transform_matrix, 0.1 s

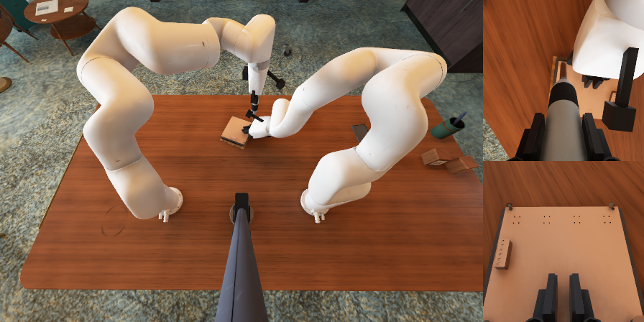R 413 -27 57, 31 71 -64, 92 -40 0, 10. L 465 -57 233, 0 0 -100, -96 26 0, 31. Camera -100 0 786, 42 0 -91, 0 -100 0
right matrix: 0.254 0.917 0.308 0.413 0.584 -0.399 0.706 -0.027 0.771 0.001 -0.637 0.057; gripper: 0.010
left matrix: -0.264 -0.965 -0.004 0.465 -0.965 0.264 0.003 -0.057 -0.002 0.005 -1.000 0.233; gripper: 0.031

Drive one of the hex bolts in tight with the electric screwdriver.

right matrix: 0.259 0.917 0.304 0.411 0.589 -0.399 0.703 -0.028 0.766 -0.003 -0.643 0.053
left matrix: -0.264 -0.965 -0.004 0.465 -0.965 0.264 0.002 -0.058 -0.001 0.005 -1.000 0.234; gripper: 0.000
